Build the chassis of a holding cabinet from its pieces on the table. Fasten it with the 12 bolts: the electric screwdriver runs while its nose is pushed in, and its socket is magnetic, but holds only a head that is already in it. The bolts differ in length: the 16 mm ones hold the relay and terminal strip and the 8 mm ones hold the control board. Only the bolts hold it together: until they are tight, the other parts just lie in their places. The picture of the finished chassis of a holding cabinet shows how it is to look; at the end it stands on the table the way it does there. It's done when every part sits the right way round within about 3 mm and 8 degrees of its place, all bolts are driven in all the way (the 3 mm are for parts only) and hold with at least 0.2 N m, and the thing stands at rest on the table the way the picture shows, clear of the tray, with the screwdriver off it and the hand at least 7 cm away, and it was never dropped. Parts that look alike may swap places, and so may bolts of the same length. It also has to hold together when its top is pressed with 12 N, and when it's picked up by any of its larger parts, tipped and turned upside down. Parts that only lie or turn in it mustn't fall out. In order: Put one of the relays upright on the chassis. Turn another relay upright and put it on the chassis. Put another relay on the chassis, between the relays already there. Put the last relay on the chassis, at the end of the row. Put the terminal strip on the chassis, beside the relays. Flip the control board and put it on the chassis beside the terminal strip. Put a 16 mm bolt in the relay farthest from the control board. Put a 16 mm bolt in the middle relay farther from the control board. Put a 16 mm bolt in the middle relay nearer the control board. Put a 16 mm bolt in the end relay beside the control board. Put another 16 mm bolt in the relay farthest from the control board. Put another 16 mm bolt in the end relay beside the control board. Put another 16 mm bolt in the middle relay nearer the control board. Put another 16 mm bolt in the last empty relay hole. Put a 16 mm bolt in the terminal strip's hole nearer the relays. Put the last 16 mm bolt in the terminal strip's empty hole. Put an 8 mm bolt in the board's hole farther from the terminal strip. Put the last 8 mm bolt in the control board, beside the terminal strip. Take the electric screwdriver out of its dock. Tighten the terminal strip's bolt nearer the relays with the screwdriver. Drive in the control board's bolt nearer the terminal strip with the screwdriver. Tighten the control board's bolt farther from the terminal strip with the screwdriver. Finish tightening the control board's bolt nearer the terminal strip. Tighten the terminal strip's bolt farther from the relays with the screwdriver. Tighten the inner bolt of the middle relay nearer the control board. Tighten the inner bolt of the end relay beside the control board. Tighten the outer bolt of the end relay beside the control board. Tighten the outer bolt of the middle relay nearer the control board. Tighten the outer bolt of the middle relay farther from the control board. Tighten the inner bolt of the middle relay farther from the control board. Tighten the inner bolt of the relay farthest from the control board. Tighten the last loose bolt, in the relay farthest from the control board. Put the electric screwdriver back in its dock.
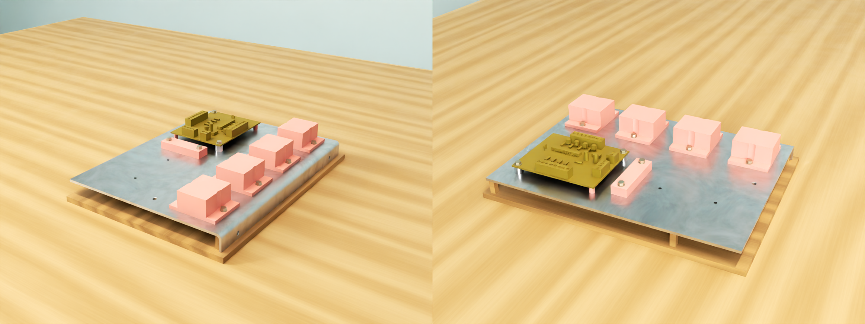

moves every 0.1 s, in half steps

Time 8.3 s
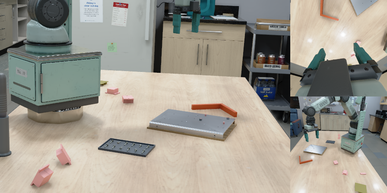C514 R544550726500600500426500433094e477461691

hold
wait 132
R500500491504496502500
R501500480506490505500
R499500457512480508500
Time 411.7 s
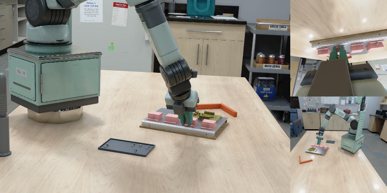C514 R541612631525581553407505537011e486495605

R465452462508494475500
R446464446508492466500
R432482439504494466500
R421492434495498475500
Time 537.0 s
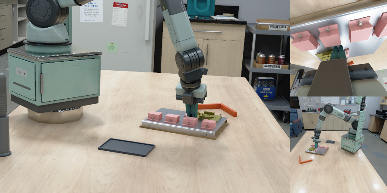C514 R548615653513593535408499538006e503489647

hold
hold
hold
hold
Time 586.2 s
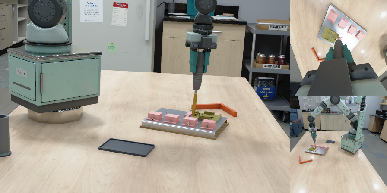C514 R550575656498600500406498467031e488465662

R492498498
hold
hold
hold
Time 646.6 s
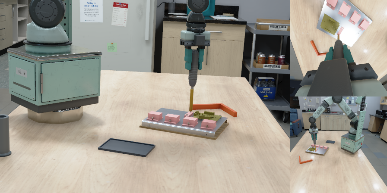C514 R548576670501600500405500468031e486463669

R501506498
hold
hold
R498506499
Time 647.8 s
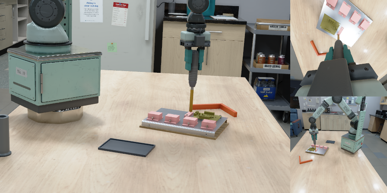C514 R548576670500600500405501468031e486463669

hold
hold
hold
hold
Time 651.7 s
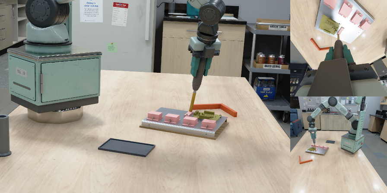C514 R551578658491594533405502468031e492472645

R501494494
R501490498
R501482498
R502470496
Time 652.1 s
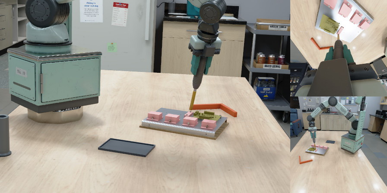C514 R552575657491594534405502468031e492472645

R501470498
hold
hold
hold
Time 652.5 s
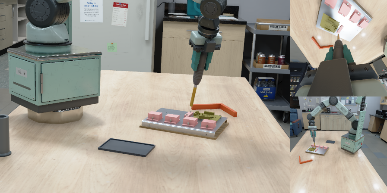C514 R552572657491594534405502469031e491470645

hold
hold
R500498500
hold
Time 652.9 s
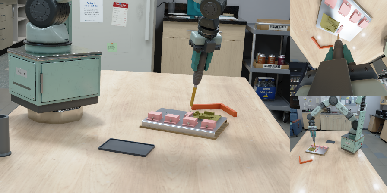C514 R552572657491594534405502469031e491470645

hold
hold
hold
hold
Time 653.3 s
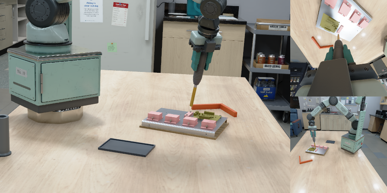C514 R552572657491594534405502469031e491470645

hold
hold
hold
hold
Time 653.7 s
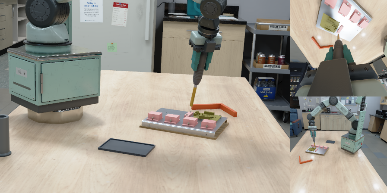C514 R552572657491594534405502469031e491470645

hold
R499496497
R498490490498500499500
R495484484488500496500
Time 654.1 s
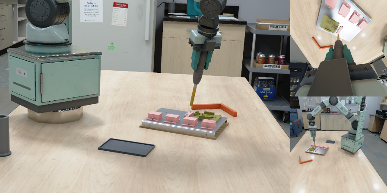C514 R551571655492594532405502469031e490470645

R491484469477500493500
R489486459468500493500
R488490453466500492500
R488496461470500492500
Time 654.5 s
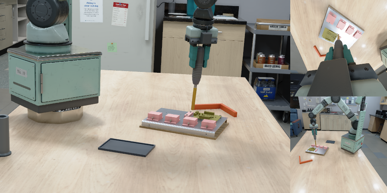C514 R549569646498600509405501468031e486463651

R492498471479500494500
R493498487487500496500
R496496494
hold
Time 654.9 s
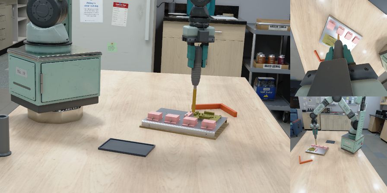C514 R548569644500600501405501468031e483461655

hold
hold
hold
hold
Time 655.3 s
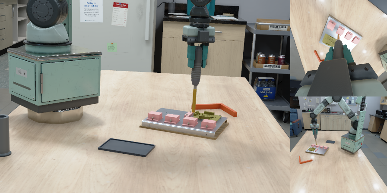C514 R548569644500600501405500468031e484461655

hold
hold
hold
hold
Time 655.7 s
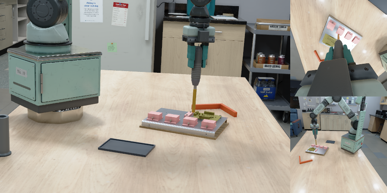C514 R548569644500600501405500468031e484461655

hold
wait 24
R498506504
R497518510
R497524510
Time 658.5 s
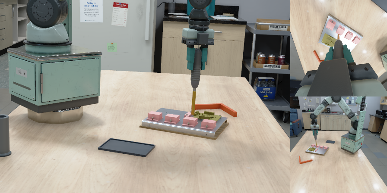C514 R547572645500600501405500468031e484461655

R498520504
R498514499
R499510497
R499508497
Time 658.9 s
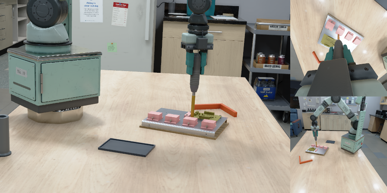C514 R547575645500600501405501468031e486463655

R499506497
hold
R500502500
hold
hold
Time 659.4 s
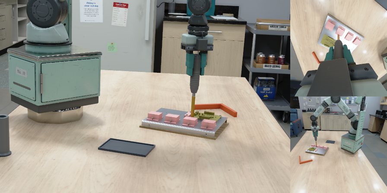C514 R547576645500600501405501468031e486463655

hold
hold
R500506500
R500508500
hold
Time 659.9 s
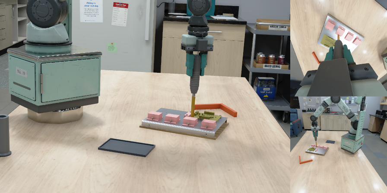C514 R547576645500600501405501468031e486464655

R500506500
R500506500
hold
hold
R500506500
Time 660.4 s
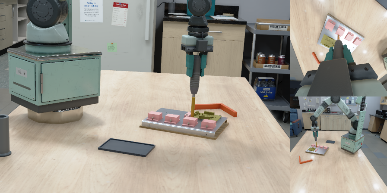C514 R547576645500600501405501468031e487464655

hold
hold
R498506499
hold
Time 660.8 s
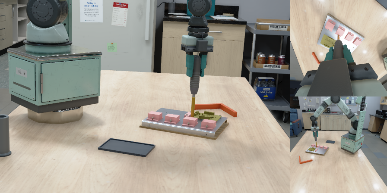C514 R547577645500600501405501468031e487464655

R500506500
R502506501499500502500
hold
R500508500
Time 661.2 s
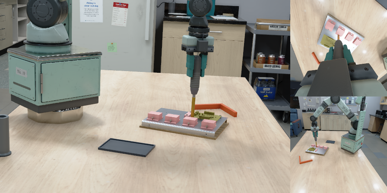C514 R547577645500600501405500468031e487464655

hold
hold
hold
hold
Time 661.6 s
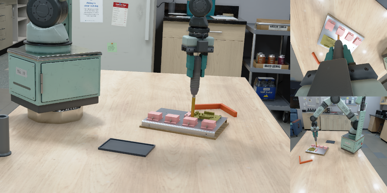C514 R547577645500600501405500468031e487464655

hold
R498508499
hold
hold
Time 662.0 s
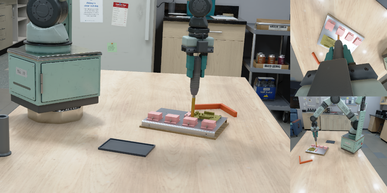C514 R547577645500600501405500468031e487464655

hold
R500508500
hold
hold
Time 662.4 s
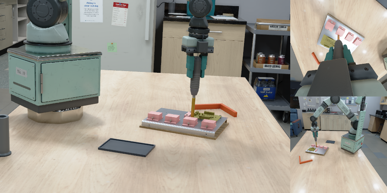C514 R547577645499600501405500468031e488465655

hold
hold
hold
R498508499
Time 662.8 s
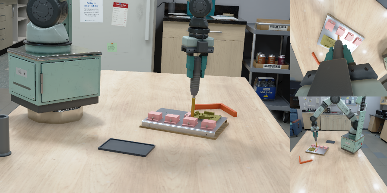C514 R547577645499600501405500468031e488465655

hold
hold
R498506499500500500500
R498508499
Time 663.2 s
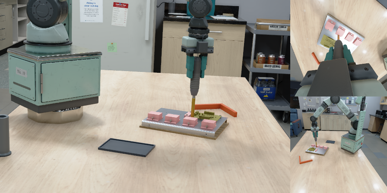C514 R547578644500600501405500468031e488465655

hold
R500506500
R500506500
R500508500
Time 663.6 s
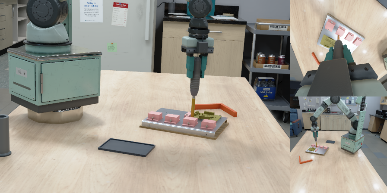C514 R547578644500600501405500468031e488465655

hold
hold
hold
hold
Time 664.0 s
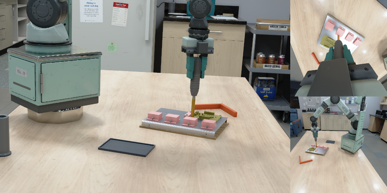C514 R547578644500600501405500468031e488465655

R498508499
hold
hold
hold
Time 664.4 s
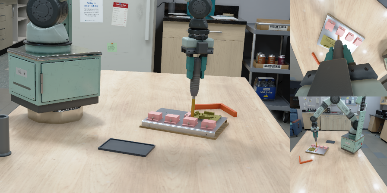C514 R547578644500600502405500468031e488465654

hold
hold
hold
hold
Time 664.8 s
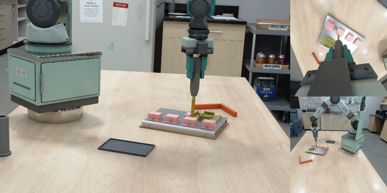C514 R547578644500600502405500468031e488465654

Re505504512
R500492500
R500464500
R500456500
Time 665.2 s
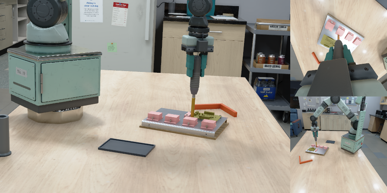C514 R547575644500600501405500468031e487464656

R500470500
hold
hold
hold
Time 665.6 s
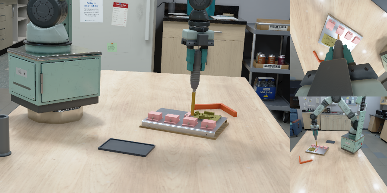C514 R547572644500600501405500468031e485462656

hold
hold
hold
hold
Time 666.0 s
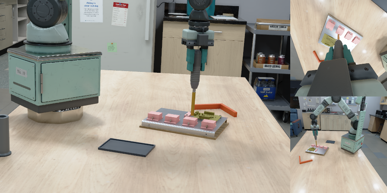C514 R547572644500600501405500468031e485462656

hold
hold
hold
hold
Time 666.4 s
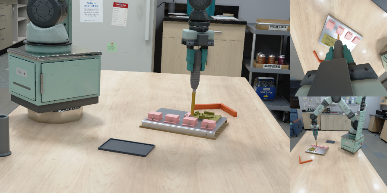C514 R547572644500600501405500468031e485462656

hold
hold
R502498501
R505492498
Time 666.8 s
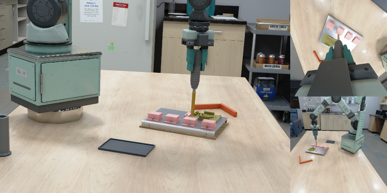C514 R547572644500600501405500468031e485462656

R514488494
R532486485
R548488479
R553494480498500499500
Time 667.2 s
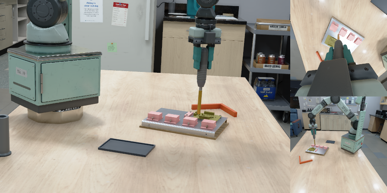C514 R554569641499600501405500468031e488465655

R548498479
R538498483
R523498489
hold
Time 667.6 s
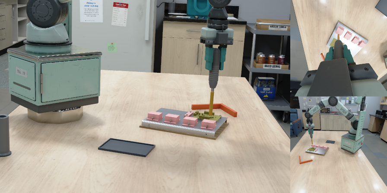C514 R562569638500600500405500469031e493471653

R503498499
hold
hold
hold
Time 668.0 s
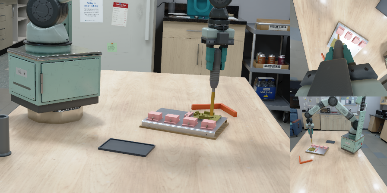C514 R562569638500600500405500468031e493471653

hold
hold
hold
hold
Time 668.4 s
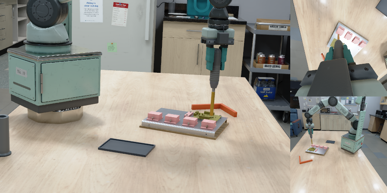C514 R562569638500600500405500468031e493471653

hold
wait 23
R500500500
R500508504
R499518511
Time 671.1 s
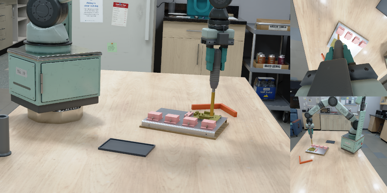C514 R562570638500600500405500468031e493471653

R498520508
R499518502
R499514497
R499510497
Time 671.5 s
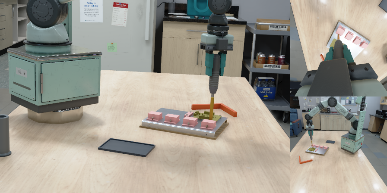C514 R562574639500600500405500468031e494473654

R499508497
R498506499
R500502500
hold
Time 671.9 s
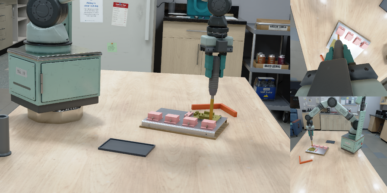C514 R562575639500600500405500468031e495473653

hold
hold
hold
R500504500
R500508500
